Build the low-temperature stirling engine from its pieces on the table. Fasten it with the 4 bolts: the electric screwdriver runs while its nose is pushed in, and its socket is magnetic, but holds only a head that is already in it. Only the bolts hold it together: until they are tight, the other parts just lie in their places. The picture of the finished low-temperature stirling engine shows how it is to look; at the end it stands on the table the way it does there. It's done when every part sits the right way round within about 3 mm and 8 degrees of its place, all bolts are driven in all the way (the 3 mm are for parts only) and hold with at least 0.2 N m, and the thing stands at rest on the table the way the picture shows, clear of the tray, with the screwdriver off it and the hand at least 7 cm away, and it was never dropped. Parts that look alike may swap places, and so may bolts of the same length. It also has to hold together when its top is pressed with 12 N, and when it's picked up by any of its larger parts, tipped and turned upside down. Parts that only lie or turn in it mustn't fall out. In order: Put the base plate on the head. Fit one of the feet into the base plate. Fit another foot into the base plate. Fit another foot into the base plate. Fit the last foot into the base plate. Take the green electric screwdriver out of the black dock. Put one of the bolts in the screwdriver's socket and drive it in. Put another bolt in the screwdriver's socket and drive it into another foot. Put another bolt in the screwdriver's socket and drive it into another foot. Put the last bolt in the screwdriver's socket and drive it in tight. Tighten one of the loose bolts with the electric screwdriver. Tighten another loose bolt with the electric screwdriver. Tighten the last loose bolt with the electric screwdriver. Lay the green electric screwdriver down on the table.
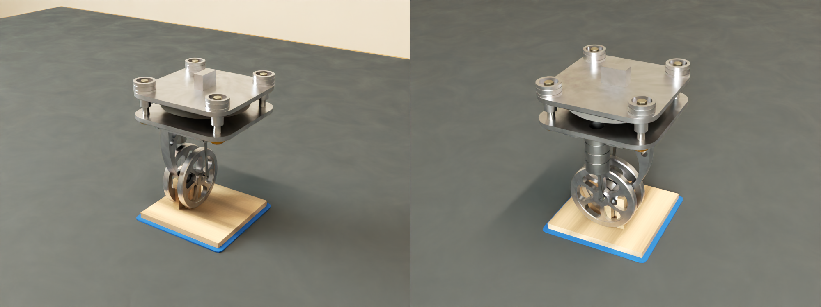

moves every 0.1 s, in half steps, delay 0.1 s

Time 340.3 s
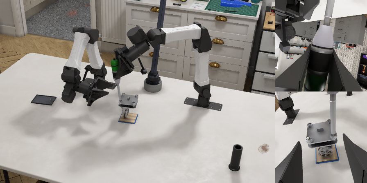C532 R473745652595522480480498402075 L478721640419552473534504406036

L486446496
L487448494493500519500
L486452496
L487454499494500517500
L490456496
L493456500493500519500
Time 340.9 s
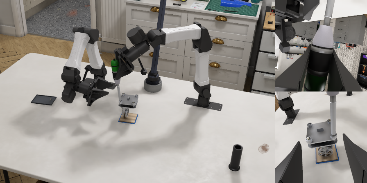C532 R473745652595522480480498402075 L478721640419552473534504406036

L497456501491500522500
L500454500491500525500
L500452500490500527500
L498450503491500525500
L496448502491500522500
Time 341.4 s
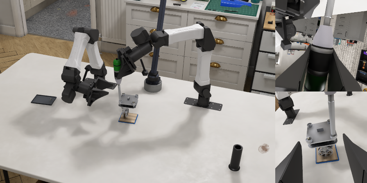C532 R473745652595522480480498402075 L480721640416547472534504406036

L494446499492500521500
hold
hold
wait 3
L492446497
hold
